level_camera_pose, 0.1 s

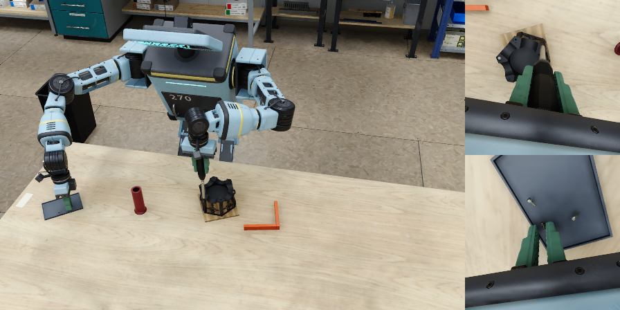R -674 1316 1309, 3 99 -15, -17 15 97, 12. L -141 1108 1275, 0 100 1, -97 0 23, 28. Base. Camera 2098, -2 64 77, 100 3 0
R332829577503599485483515597012 L465777569500600501403500523028 B500500500

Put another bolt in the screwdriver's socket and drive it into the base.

R331830578503598482483519597012 L465775569500600501403500523000
